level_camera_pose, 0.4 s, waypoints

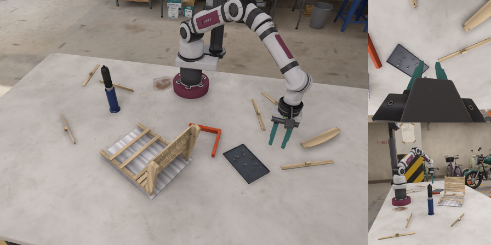R 314 675 581, -1 100 -7, 92 -1 -38, 30. Camera 765, 0 70 71, 100 1 0
R579669395499600493592499462030

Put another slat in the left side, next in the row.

R607675389502598480599501511030
